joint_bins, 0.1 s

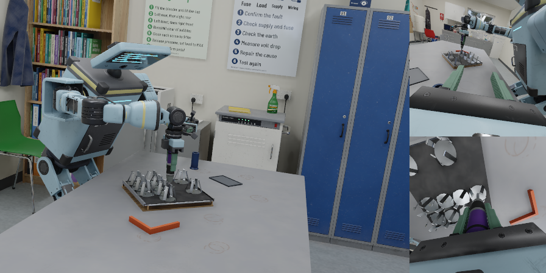R joints 119 32 -90 80 -89 90 -6, 594 -193 163, 1 0 -100, 81 -58 1, 33. L joints -26 55 44 107 -22 83 -98, 286 402 191, 24 -97 1, -97 -24 0, 62. Torso joints 390. Base. Camera 1483 -1687 649, -44 88 -20, 88 47 11

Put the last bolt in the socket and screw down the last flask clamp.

128 128 128 128 128 128 128 0 128 128 128 128 128 128 128 144 128 128 128 128
